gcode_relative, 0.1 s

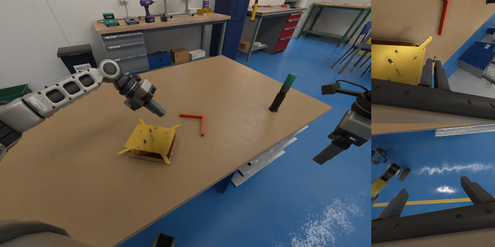R 423 -300 195, 0 0 -100, 79 -61 0, 108. L 482 202 163, 13 -64 -75, 4 -76 65, 6. Base. Head 14 45. Camera 119 19 503, 69 17 -71, 24 -97 0

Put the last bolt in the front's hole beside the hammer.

T2 G91 G1 X0.5 Y4.0 Z-1.6 A-1.7 B2.4 C2.8 S0.4
